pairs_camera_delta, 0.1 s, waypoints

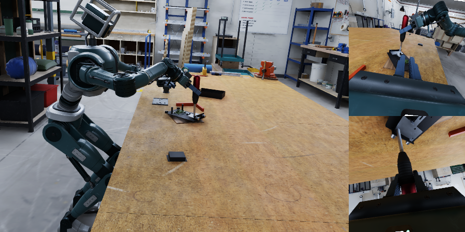R 114 -122 1574, 74 58 34, -19 -31 93, 34. L -15 -171 1811, 34 35 -87, -94 7 -34, 12. Base. Camera 511, 6 -95 -30

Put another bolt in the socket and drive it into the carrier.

R: position x=+0 y=+5 z=+2 rotation rx=-0.3 ry=-0.9 rz=+0.7 grip=-33 | L: position x=+0 y=+1 z=+0 | base forward=+0 left=+0 turn_left=+0.0
